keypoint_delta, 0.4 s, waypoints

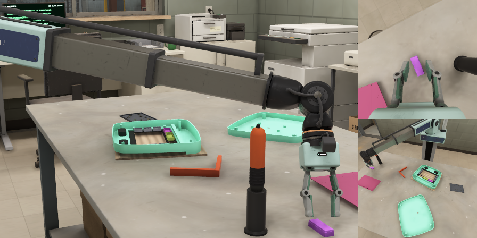R 283 426 976, -1 91 -42, -100 0 1, 40. Base. Camera 473, 0 23 97, 100 1 0

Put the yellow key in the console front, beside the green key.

R482499496528501526544501486 B500500500
